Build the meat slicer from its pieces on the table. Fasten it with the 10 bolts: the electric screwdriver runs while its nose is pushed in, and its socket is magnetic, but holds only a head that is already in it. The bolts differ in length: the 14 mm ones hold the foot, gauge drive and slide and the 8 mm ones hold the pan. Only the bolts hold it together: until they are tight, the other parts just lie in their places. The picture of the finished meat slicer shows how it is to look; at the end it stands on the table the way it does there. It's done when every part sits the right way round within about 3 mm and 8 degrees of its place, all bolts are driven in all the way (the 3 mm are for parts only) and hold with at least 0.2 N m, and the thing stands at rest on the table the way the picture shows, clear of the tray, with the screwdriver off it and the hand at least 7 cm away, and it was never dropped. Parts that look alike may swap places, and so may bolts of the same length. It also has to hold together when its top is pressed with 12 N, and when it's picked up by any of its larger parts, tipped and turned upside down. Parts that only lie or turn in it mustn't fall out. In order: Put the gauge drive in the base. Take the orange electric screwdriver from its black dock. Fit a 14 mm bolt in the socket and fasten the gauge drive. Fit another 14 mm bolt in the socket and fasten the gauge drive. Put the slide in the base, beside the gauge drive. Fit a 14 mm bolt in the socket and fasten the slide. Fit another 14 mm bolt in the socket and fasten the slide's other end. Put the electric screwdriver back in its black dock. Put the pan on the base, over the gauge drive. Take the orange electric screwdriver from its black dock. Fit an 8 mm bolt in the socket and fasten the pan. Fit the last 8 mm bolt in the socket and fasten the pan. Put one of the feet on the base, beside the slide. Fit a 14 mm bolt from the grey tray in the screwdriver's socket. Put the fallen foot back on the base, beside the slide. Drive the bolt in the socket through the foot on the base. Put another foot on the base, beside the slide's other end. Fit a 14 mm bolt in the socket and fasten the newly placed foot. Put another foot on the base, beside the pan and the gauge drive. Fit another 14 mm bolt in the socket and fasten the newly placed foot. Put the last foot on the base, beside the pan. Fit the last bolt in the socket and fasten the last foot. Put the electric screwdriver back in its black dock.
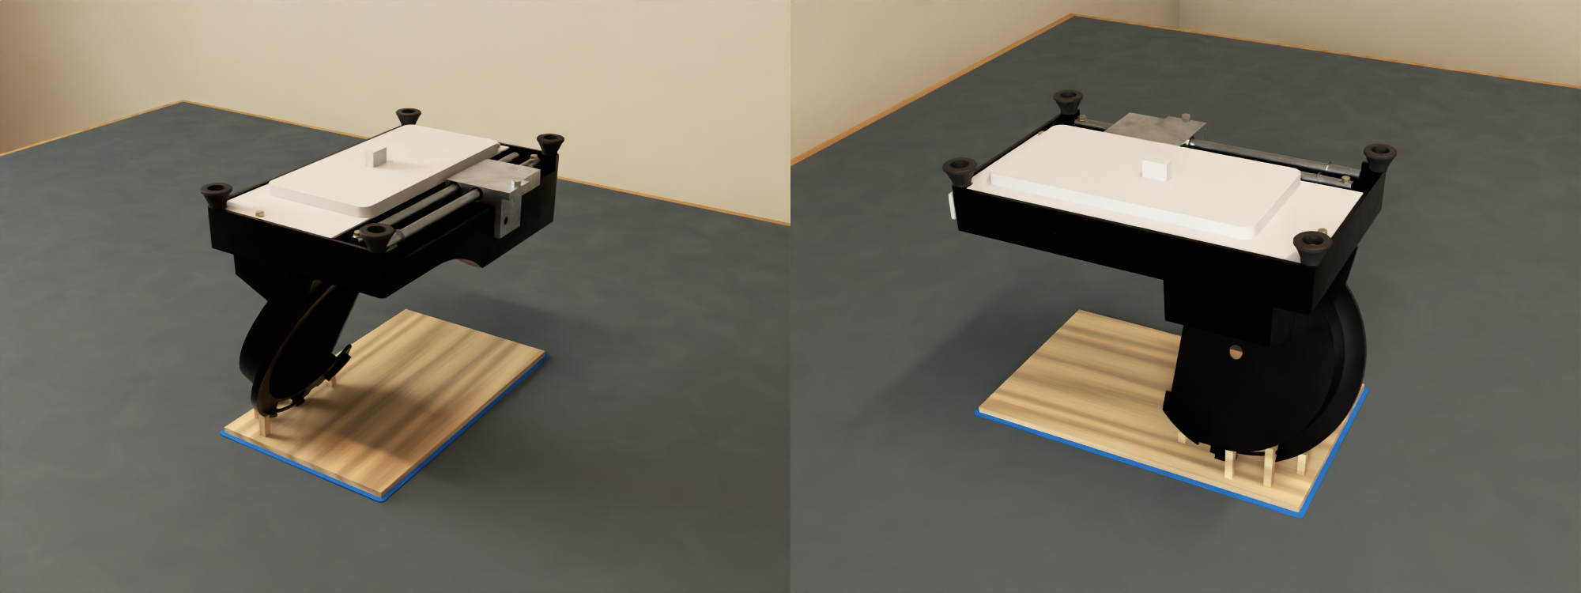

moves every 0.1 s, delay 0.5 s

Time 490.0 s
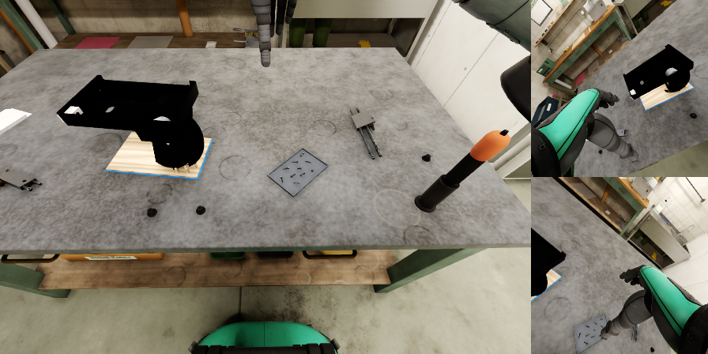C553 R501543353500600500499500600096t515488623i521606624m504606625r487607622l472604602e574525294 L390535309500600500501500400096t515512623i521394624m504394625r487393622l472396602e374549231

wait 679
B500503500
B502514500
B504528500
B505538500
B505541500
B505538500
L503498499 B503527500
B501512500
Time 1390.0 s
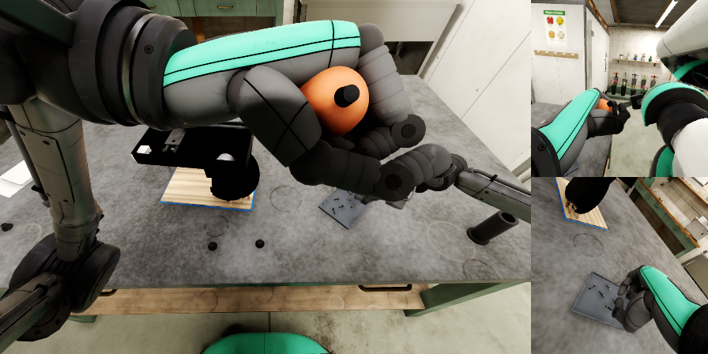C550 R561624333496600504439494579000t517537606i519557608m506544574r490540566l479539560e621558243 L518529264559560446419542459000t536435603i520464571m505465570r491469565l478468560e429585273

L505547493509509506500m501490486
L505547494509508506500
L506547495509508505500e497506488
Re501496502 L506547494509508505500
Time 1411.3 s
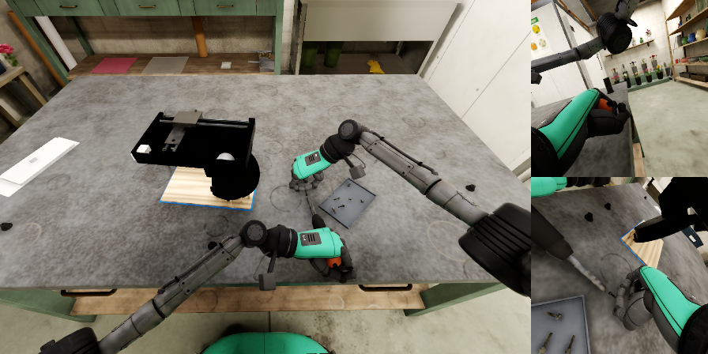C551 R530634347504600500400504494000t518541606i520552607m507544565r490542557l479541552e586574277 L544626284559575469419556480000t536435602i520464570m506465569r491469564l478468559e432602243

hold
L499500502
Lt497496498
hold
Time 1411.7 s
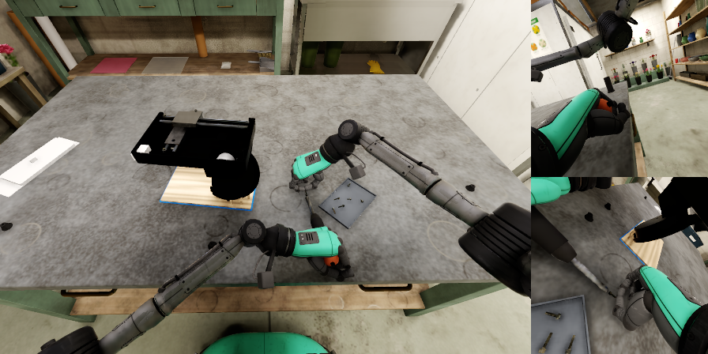C551 R530634347504600500400504494000t518541606i519552607m507544565r490542557l479541552e586574277 L543627286559575470419556480000t536435602i520464570m506465569r491469564l478468559e432602244

Li502493485
Lm500490486
hold
hold
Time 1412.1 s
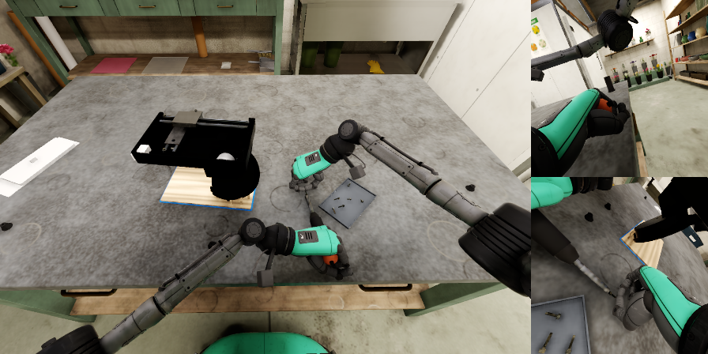C551 R530634347504600500400504494000t518541606i520552607m507544565r490542557l479541552e586574277 L543628287559575470419556481000t536435602i520464570m506465569r491469564l478468559e432602244

Lt498496498r499490490
Lm501490486
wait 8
L501500499m500490486
L501500498
L501499497i503493485
hold
hold
L500499501t498495497
L500500502
L500500503
Lt498495497
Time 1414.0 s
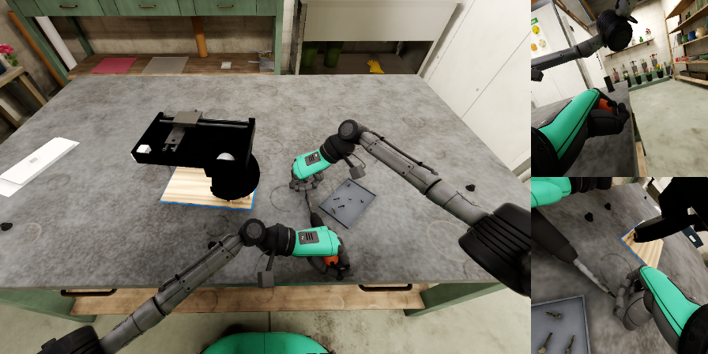C551 R530634347504600500400504494000t518541606i520552607m507544565r490542557l479541552e586574277 L543628286559575470419556481000t536435602i520464570m506465569r491469564l478468559e432602244

Li502493485
Lm499490486
hold
hold
hold
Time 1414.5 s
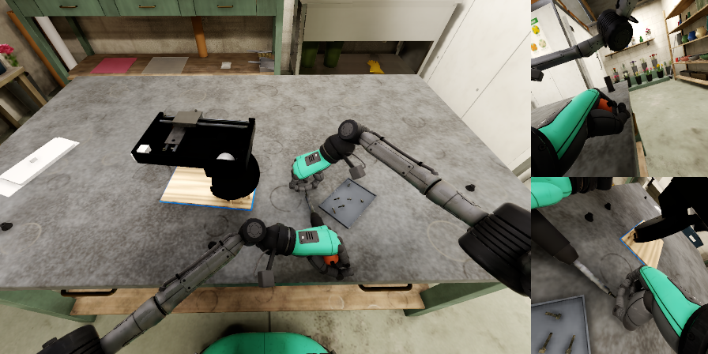C551 R530634347504600500400504494000t518541606i520552607m507544565r490542557l479541552e586574277 L543628287559575470419556481000t536435602i520464570m506465569r491469564l478468559e433602244

hold
hold
Lm500490486
hold
Li501493485
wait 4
Lm501490486
hold
L500499504
L499498509
L499499505
L500499497
Ri500497498 L500500499i502493486
L500499504m500490486
L499499502
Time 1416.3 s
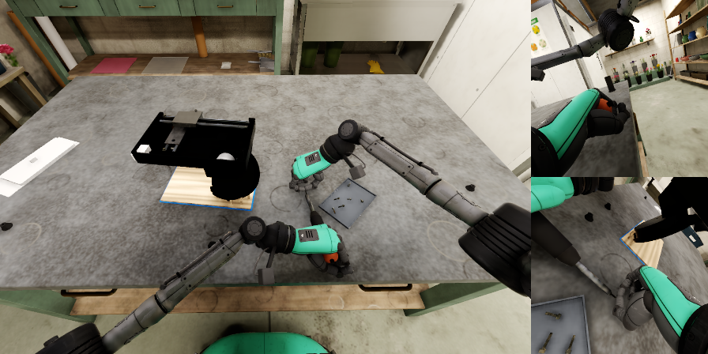C551 R530634347504600500400504494000t518541606i520552607m507544565r490542557l479541552e586574277 L543628288559575470419556481000t536435602i520464570m506465569r491469564l478468559e433602245

L499500497r500490491
L498500499
L499499504
L499500506
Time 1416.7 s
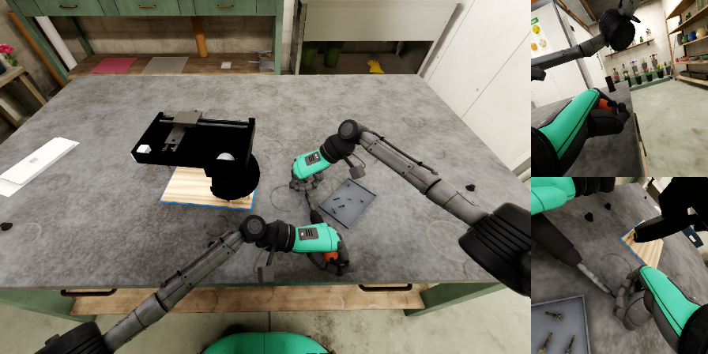C551 R530634347504600500400504494000t517541606i519552607m507544565r490542557l479541552e586574277 L543628288559575470419556481000t536435602i520464570m506465569r491469564l478468559e433602245

L499500504
hold
hold
Lm499490486
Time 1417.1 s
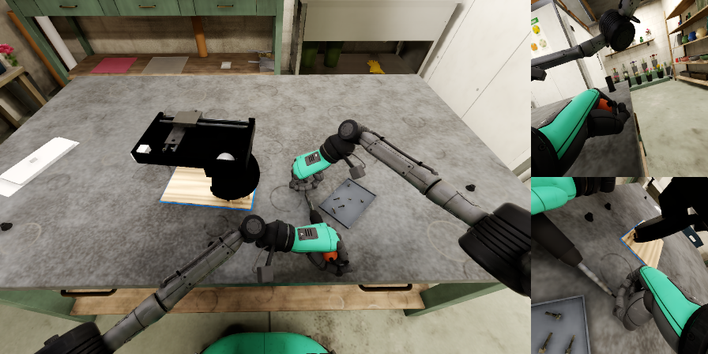C551 R530634347504600500400504494000t517541606i519551607m507544565r490542557l479541552e586574277 L543628288559575470419556481000t536435602i520464570m506465569r491469564l478468559e433602245

hold
hold
Li502493485r499490490
hold
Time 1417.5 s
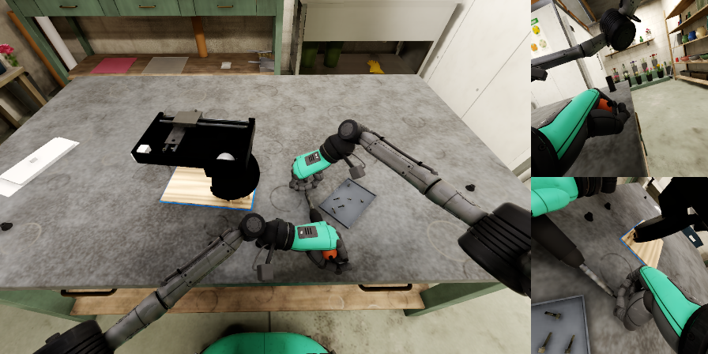C551 R530634347504600500400504494000t517541606i519551607m507544565r490542557l479541552e586574277 L543628289559575470419556481000t536435602i520464570m506465569r491469564l478468559e433602246

hold
Lm500490486
R500499499
R500497499 Lt498496498
R500493500 L499499501
R500489501 L499498500
R499488502 L499495496
R499490502 L496491492
R500493501 L494490490
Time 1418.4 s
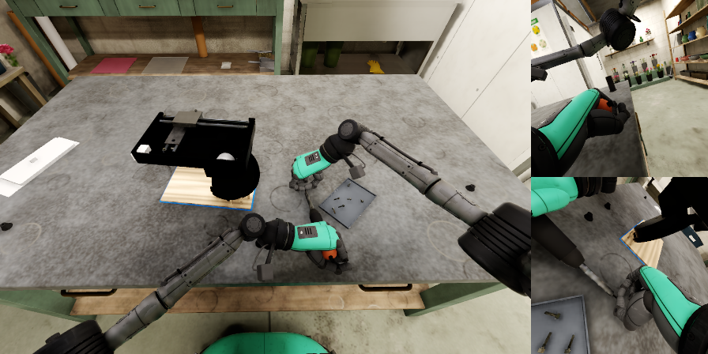C551 R530634347504600500400504494000t516541606i519551607m507544565r490542557l479541552e586574277 L543628289559575470419556481000t536435602i520464570m505465569r491469564l478468559e433602246

L493490492
L494491494m501490486
Lr500490490
hold
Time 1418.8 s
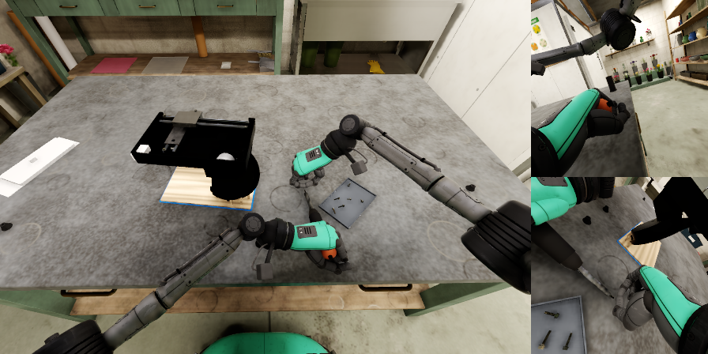C551 R530630347504600500400504494000t518541606i519551607m507544565r490542557l479541552e587573277 L542627289559575470419556480000t536435602i520464570m505465569r491469564l478468559e433602245

L500499500
hold
hold
hold
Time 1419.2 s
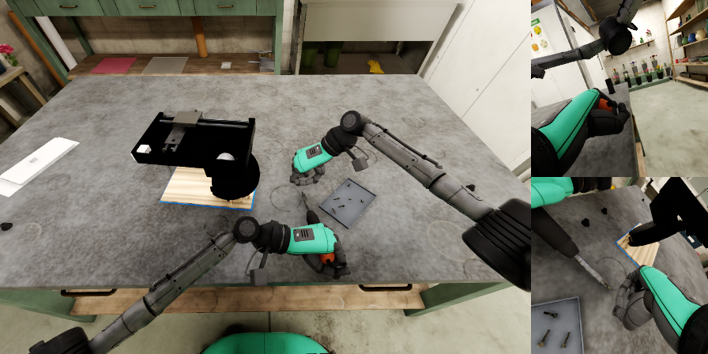C551 R530629348504600500400504494000t518541606i519551607m507544565r490542557l479541552e587572278 L540623285559575470419556480000t536435602i520464570m505465569r491469564l478468559e429602243

Lm500490486
Lt498495497
hold
hold
hold
hold
Lr499490490
Lm499490486
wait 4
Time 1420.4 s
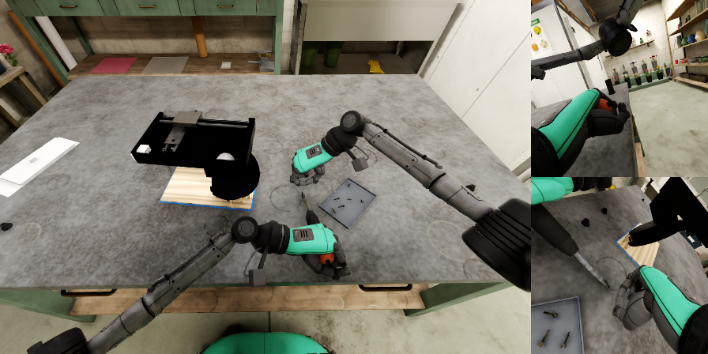C551 R530629348504600500400504494000t518541606i519551607m507544565r490542557l479541552e587572278 L540623285559575469419556480000t536435602i520464570m505465569r491469564l478468559e429602243

hold
hold
Lm500490487
hold
hold
hold
hold
Lt497496497
hold
Lm501491486
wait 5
